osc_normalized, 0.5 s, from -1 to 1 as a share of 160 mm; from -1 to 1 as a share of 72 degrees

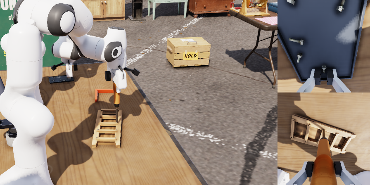R 461 -3 222, 0 0 -100, 5 -100 0, 34. L 309 662 15, 0 0 -100, 8 100 0, 10. Camera 111 -1511 940, 26 86 -43, 96 -28 2

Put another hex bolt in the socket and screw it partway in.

[-0.003, 0.000, 0.038, 0.000, 0.000, 0.000, 1.00, 0.000, 0.000, 0.000, 0.000, 0.000, 0.000, 0.75]
